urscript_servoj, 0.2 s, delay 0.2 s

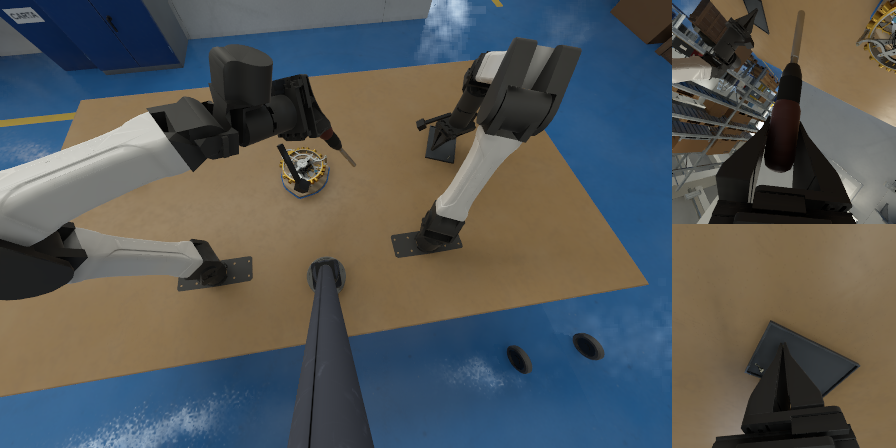R joints -26 22 100 58 90 49, 370 -416 26, -1 0 -100, 96 27 -1, 1. L joints 59 -18 114 18 102 33, 277 -33 260, 65 -66 -39, 50 75 -43, 34. Camera -103 -9 621, 38 -6 -92, -15 -99 0
servoj([-0.4549, 0.3893, 1.7413, 1.0141, 1.5760, 0.8472]) # right
rq_move(250) # right
servoj([1.0263, -0.3218, 1.9931, 0.3055, 1.7844, 0.5812]) # left
rq_move(138) # left

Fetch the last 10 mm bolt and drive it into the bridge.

servoj([-0.4850, 0.3663, 1.7992, 0.9764, 1.5780, 1.1334]) # right
rq_move(255) # right
rq_move(172) # left
